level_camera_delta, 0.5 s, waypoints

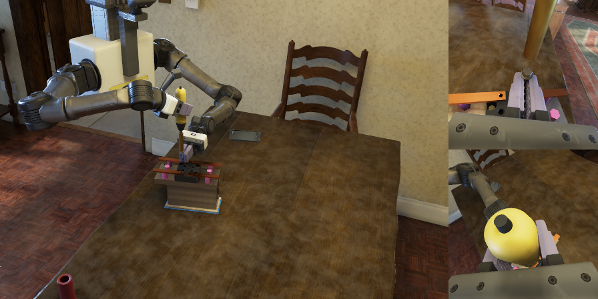R -108 641 1339, 68 47 57, 64 0 -76, 35. L -108 835 1355, -33 23 -92, -94 0 34, 5. Base. Camera 1046, 2 51 86, 100 -4 0

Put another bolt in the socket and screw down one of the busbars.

R500499500500500500485 L499500496500500500495 B501500500
